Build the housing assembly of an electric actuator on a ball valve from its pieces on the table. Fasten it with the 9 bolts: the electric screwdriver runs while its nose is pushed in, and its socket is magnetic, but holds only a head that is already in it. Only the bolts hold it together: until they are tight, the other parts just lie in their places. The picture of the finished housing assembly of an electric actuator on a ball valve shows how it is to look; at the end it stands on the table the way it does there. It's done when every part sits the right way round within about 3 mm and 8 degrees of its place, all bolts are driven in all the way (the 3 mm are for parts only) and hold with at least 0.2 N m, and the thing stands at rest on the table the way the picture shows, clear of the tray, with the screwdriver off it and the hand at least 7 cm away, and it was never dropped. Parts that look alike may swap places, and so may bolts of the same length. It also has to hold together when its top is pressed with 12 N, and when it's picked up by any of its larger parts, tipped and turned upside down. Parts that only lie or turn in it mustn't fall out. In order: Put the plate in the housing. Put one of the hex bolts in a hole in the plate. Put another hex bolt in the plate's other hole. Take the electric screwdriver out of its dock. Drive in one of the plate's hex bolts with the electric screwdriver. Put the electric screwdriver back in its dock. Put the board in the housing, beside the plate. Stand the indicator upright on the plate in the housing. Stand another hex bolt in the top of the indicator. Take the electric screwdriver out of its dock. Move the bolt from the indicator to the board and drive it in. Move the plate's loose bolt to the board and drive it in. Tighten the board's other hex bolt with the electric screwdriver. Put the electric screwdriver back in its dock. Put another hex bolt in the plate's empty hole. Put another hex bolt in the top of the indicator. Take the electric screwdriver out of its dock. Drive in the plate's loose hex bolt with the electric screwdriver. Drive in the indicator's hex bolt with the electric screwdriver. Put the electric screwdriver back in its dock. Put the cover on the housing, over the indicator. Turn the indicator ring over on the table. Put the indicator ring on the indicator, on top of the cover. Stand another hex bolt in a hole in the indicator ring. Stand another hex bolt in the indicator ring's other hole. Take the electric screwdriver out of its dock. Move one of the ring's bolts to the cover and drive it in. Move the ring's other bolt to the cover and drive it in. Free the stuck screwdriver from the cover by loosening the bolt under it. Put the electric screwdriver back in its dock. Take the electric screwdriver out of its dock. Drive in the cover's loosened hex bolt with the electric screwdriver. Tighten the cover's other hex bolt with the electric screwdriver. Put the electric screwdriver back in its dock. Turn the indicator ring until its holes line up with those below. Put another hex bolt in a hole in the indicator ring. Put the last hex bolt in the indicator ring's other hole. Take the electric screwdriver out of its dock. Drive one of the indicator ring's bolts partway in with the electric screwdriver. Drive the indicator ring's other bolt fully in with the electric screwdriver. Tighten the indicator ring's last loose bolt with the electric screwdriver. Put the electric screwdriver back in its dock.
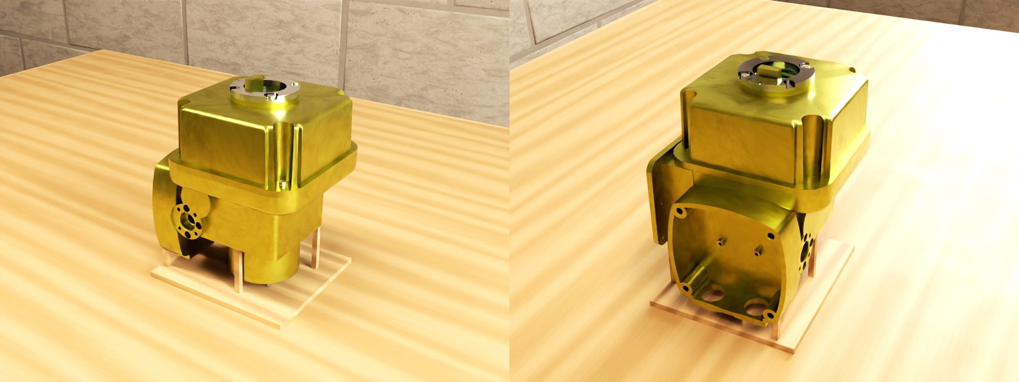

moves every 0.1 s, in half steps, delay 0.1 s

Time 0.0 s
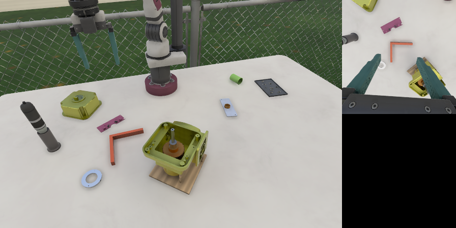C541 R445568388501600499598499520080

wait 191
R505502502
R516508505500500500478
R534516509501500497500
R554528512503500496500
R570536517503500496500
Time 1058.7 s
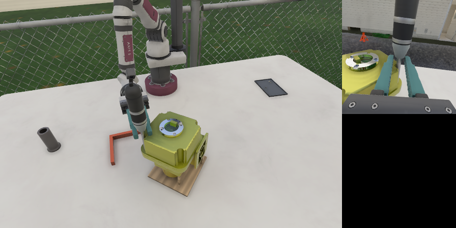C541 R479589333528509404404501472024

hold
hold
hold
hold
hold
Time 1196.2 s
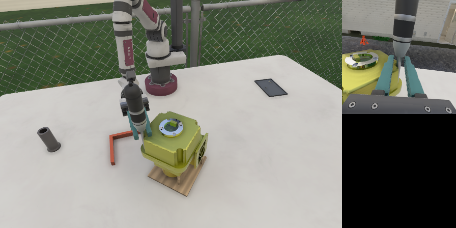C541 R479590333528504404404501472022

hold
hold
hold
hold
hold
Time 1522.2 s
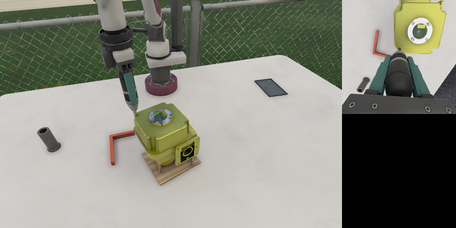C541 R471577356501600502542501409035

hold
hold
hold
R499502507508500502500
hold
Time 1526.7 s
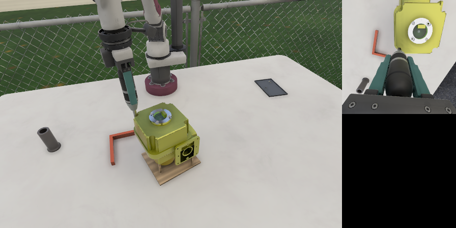C541 R470577356502600499542498409035

hold
hold
hold
hold
hold
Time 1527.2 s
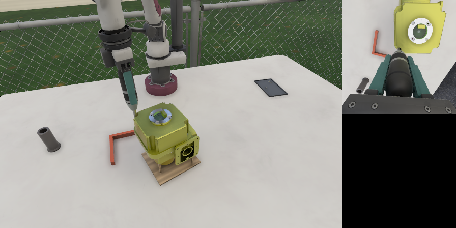C541 R470577356502600499542498409035

hold
hold
hold
hold
hold
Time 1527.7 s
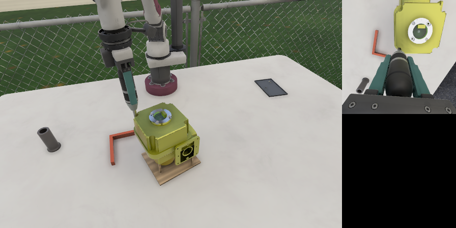C541 R470577356503600499542498409035

hold
hold
hold
hold
hold
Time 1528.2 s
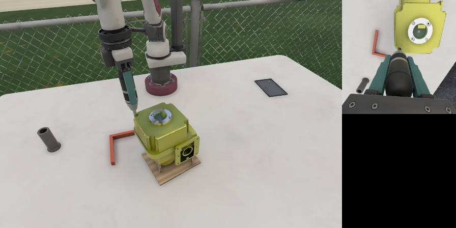C541 R470577356502600499542498409035

hold
hold
hold
hold
hold
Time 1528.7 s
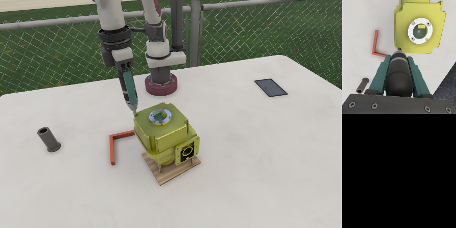C541 R470577356503600499542498409035

hold
hold
hold
hold
hold
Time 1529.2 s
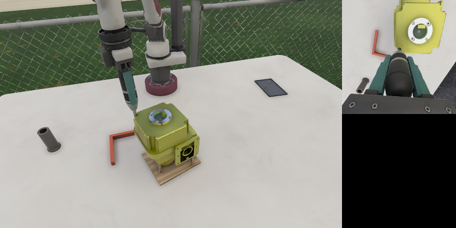C541 R470577356502600499542498409035

hold
hold
hold
hold
hold
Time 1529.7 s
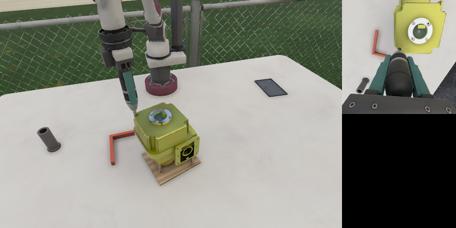C541 R470577356502600499542498409035

hold
hold
hold
hold
hold
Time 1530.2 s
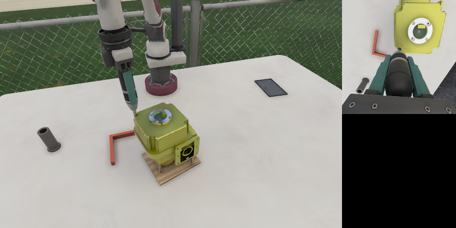C541 R470577356503600499542498409035

hold
hold
hold
hold
hold
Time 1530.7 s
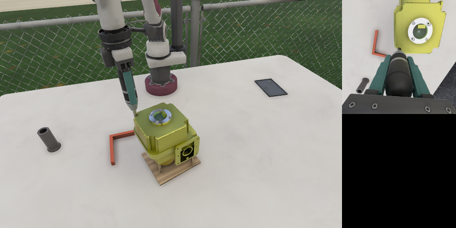C541 R470577356503600499542498409035

hold
hold
hold
hold
hold
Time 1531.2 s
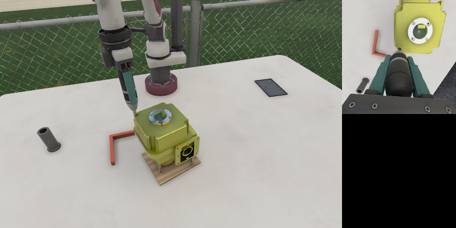C541 R470577356503600499542498409035

hold
hold
hold
hold
hold
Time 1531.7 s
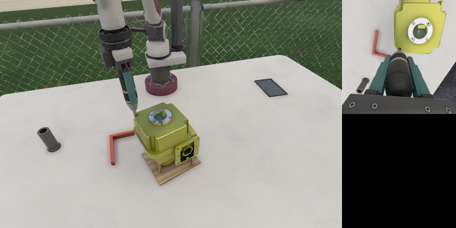C541 R470577356503600499542498409035

R500502500503500501500
R500502500505500502500
R501502502508500502500
R501502502509500504500
R501504502512500505500
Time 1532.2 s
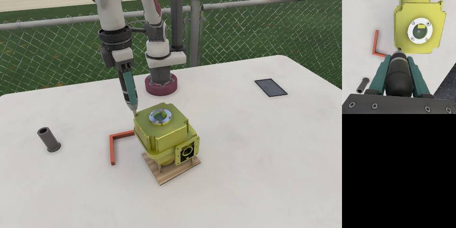C541 R470577356502600500542499409035

R501504502515500506500
hold
hold
hold
hold
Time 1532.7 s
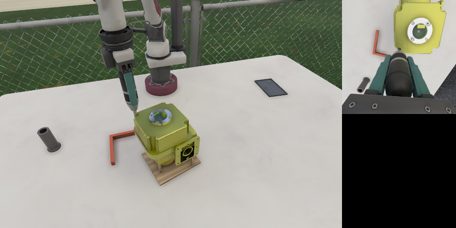C541 R471577356501600501542501409035

hold
hold
hold
hold
hold
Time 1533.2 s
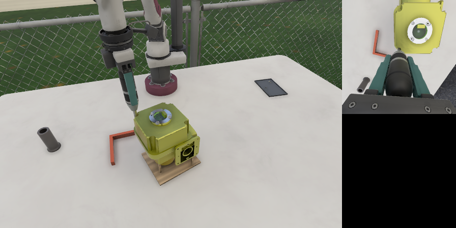C541 R471577356501600501542501409035

hold
R498508505
R498510505515498506500
R498510505
R499510507515500508500
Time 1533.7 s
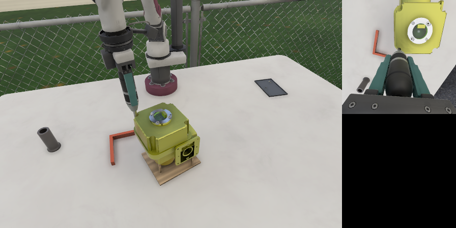C541 R471578355501600502543501410035

R499512507
R498512508517502507500
R498514508
R499514510518498508500
hold
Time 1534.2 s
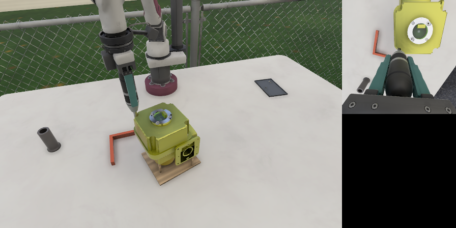C541 R471578355501600503542502409035

hold
hold
hold
hold
hold
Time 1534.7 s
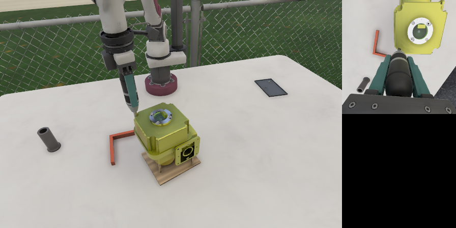C541 R471578355501600503542502409035

hold
hold
hold
R497512511517500507500
R497512511515500506500
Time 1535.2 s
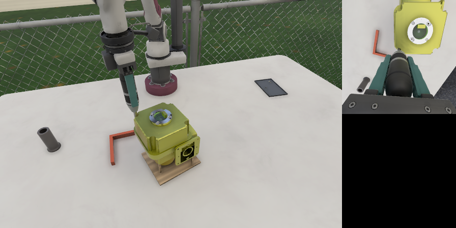C541 R471578355501600503542502409035

R499510510514500504500
R499508510511498503500
R499506510509498504500
R499504507508498502500
R500504504505500502500
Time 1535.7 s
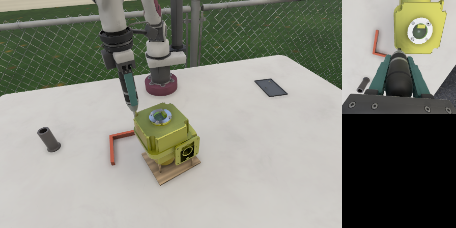C541 R470578356501600501542500409035

R500502504504500500500
R500500504503500501500
R500500504502500499500
R499500503499500498500
hold
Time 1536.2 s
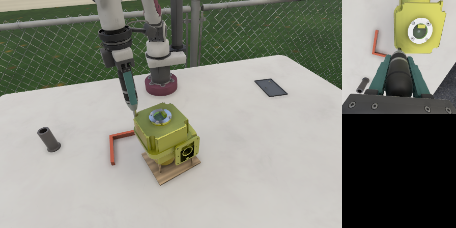C541 R470577356502600499542498409035

hold
hold
hold
hold
R501498502
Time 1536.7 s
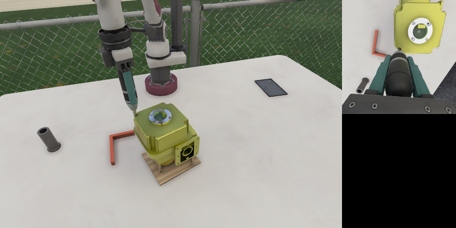C541 R470577356502600499542498409035

R501496502
hold
R501494502
R501492502
hold
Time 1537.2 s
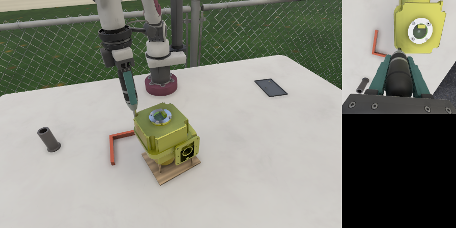C541 R470577357502600499542498409035

hold
hold
hold
hold
hold
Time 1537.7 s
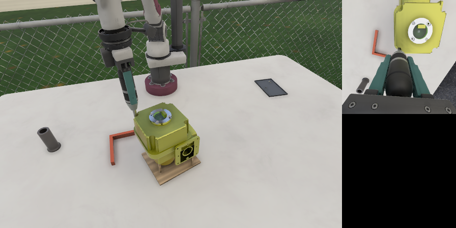C541 R470577357502600499542498409035

hold
hold
hold
hold
R502496499
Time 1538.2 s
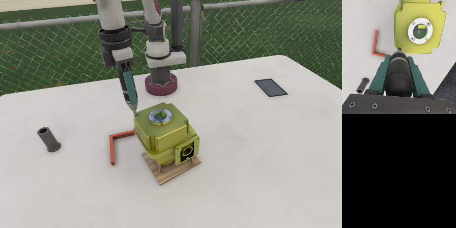C541 R470577357502600499542498409035

R502498499
hold
R501500502
hold
hold
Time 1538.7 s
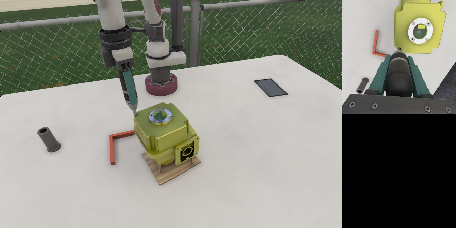C541 R470577357502600499542498409035

R502500499
hold
hold
hold
R500500500502520499500
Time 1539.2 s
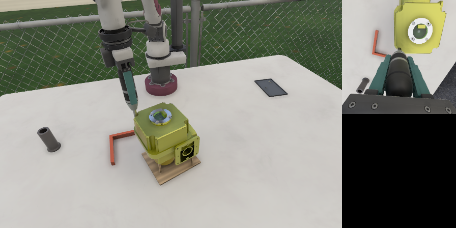C541 R470577357502600499542498409035

R500500500502548499500
R500500500502566499500
R500500500504572498500
R500498500502552499500
R501498502502524499500
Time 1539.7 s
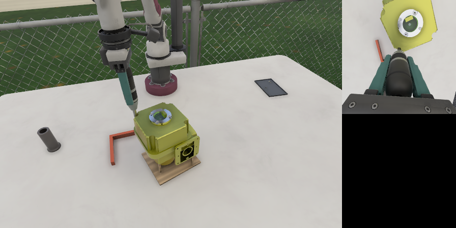C541 R470577357502600500494500400035

hold
hold
hold
hold
hold
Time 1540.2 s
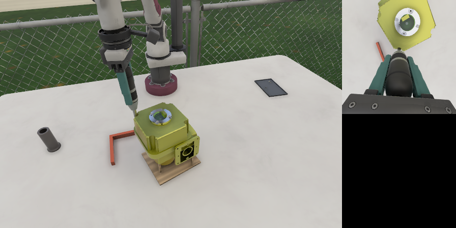C541 R470577357503600500491500400035

hold
hold
hold
hold
R502500499504500500500
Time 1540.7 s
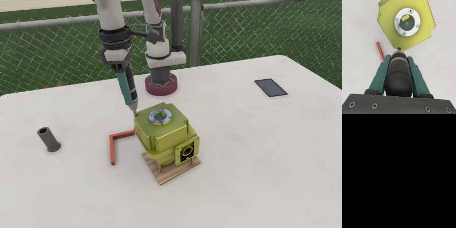C541 R470577357503600500491500400035

R502500499506500499500
R502502499508500498500
R502502499511500499500
R503504501512500498500
R502504504514500497500
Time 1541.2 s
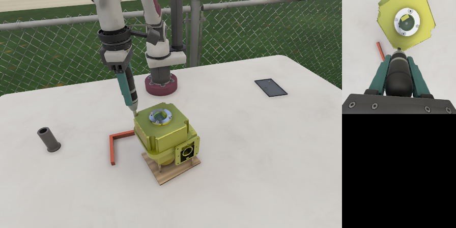C541 R470577356502600502491502400035

hold
R501506506
hold
hold
hold
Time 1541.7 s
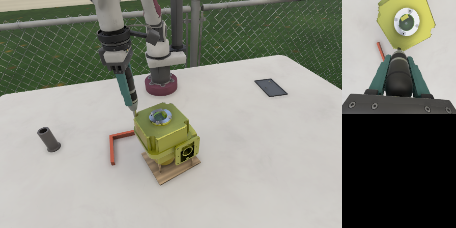C541 R470577356502600502491502400035

hold
hold
hold
hold
hold
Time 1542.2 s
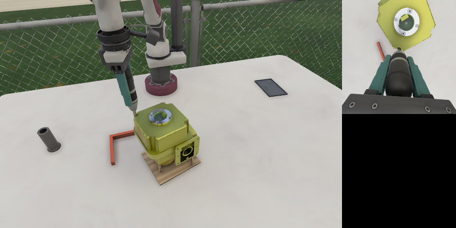C541 R470577356502600502491502400035

R503508505
R501510506514498497500
R502510508
R502510508517500498500
R504510507
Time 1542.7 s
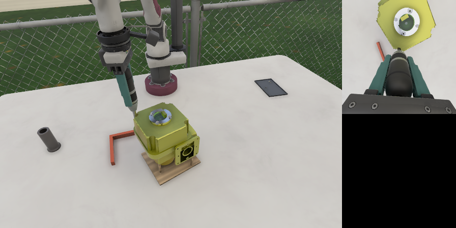C541 R470577355502600503491503400035

R502514508
R503516510519500497500
R502514508
hold
R501514511
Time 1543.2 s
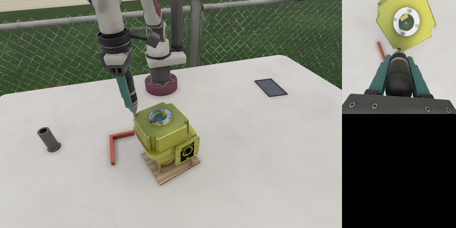C541 R470578355502600504491504400035

hold
hold
hold
hold
hold
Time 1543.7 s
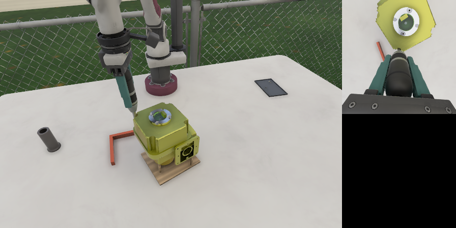C541 R470578355502600503491504400035

hold
hold
hold
R504514512520498496500
R504516512522498495500
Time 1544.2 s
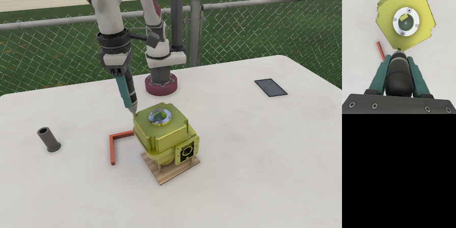C541 R470578355502600504491504400035

R504518512525498496500
hold
R504520516525500496500
hold
hold
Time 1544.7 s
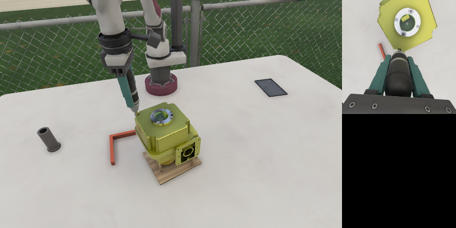C541 R470578355503600506491506401035

R503520514
hold
hold
R483520498
hold
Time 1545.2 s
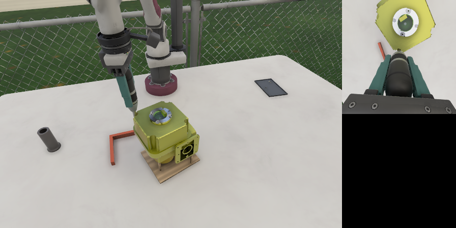C541 R470578355502600506491506401035

hold
hold
R503518514518498495500
R503516514516498496500
R505512513512500496500
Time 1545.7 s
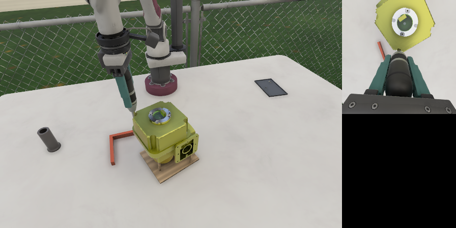C541 R470578355502600505491505401035

R505510513510500497500
R504506512510500497500
R505506509507498496500
R504504507505498497500
R506502506504498498500
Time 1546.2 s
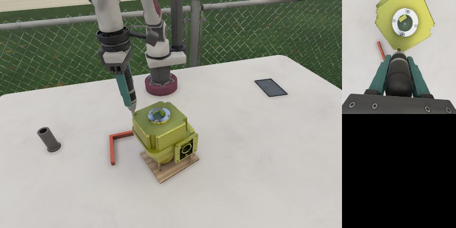C541 R469578356502600502491502400035

R505498504501500497500
R506498503499500498500
R505498502499500498500
hold
hold
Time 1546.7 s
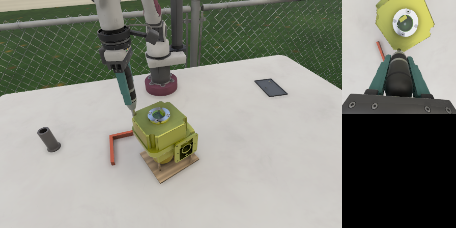C541 R469577357502600500491500400035

hold
hold
hold
R504496500
R506494499
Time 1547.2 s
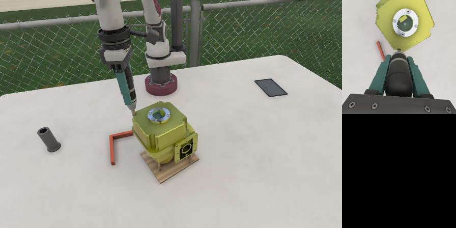C541 R469577357502600500491500400035

R506492499
R506492499
hold
R504492498
hold
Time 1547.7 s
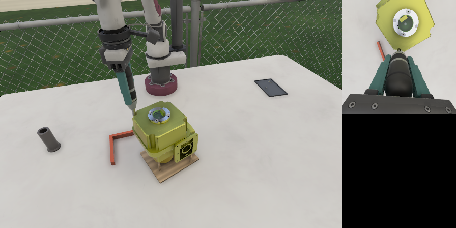C541 R470577357502600501491501400035

hold
hold
hold
hold
hold
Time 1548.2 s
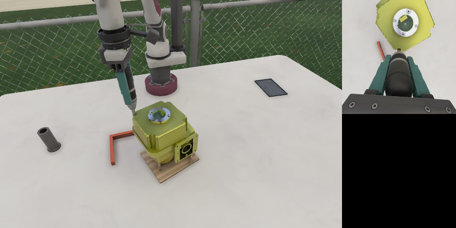C541 R470577357502600501491501400035

hold
R504494500
R504496500
R506498499
hold
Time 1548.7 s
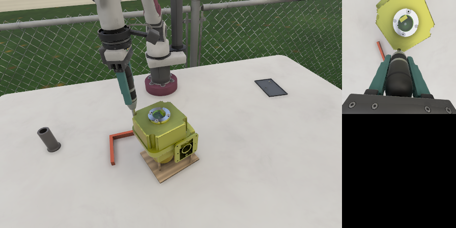C541 R470577357502600501491501400035

hold
hold
hold
hold
hold
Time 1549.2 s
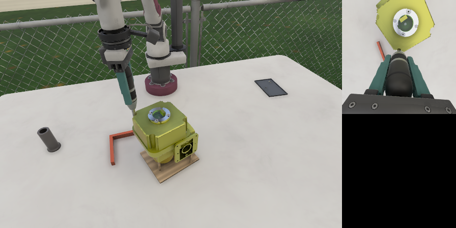C541 R470577357502600501491501400035

hold
R505498497499474498500
R505498497499438498500
R505498497498412496500
R504498498496404497500
